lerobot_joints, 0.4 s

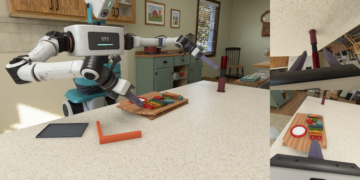R joints 60 43 -61 83 -70 67 -62, 526 -87 53, 2 77 -64, 100 -2 0, 0. L joints 87 85 -87 113 -139 64 -111, 552 525 153, 69 39 -60, -49 87 0, 75. Torso joints 249. Base. Camera 1026 -543 283, -73 63 -25, 66 75 -2
{"right_j1.pos": 60.3, "right_j2.pos": 42.5, "right_j3.pos": -61.2, "right_j4.pos": 83.2, "right_j5.pos": -69.5, "right_j6.pos": 66.9, "right_j7.pos": -62.0, "right_grip.pos": 0, "left_j1.pos": 86.8, "left_j2.pos": 84.6, "left_j3.pos": -87.4, "left_j4.pos": 112.8, "left_j5.pos": -138.8, "left_j6.pos": 64.4, "left_j7.pos": -110.6, "left_grip.pos": 59, "t1.pos": 249.1, "forward.pos": 0.0, "left.pos": 0.0, "turn_left.pos": 0.0}

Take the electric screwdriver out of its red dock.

{"right_j1.pos": 59.9, "right_j2.pos": 42.4, "right_j3.pos": -61.3, "right_j4.pos": 83.0, "right_j5.pos": -69.6, "right_j6.pos": 66.6, "right_j7.pos": -62.5, "right_grip.pos": 3, "left_j1.pos": 83.9, "left_j2.pos": 79.5, "left_j3.pos": -90.3, "left_j4.pos": 102.7, "left_j5.pos": -141.5, "left_j6.pos": 57.2, "left_j7.pos": -109.6, "left_grip.pos": 37, "t1.pos": 253.8, "forward.pos": 0.0, "left.pos": 0.0, "turn_left.pos": 0.0}
